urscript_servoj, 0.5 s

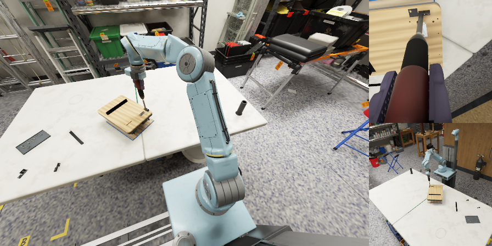R joints 5 43 44 66 -51 100 -131, 619 184 274, -9 10 -99, -73 -69 0, 34. Torso joints 451. Base. Camera 11 159 673, 59 -21 -78, -34 -94 0
servoj([0.0954, 0.7509, 0.7617, 1.1522, -0.8984, 1.7388, -2.2812])
rq_move(133)
set_torso([0.451])
set_base([0.000, 0.000, 0.0000])

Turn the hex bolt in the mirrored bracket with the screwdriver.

servoj([0.0716, 0.7371, 0.7472, 1.1668, -0.9229, 1.7321, -2.2548])
rq_move(171)
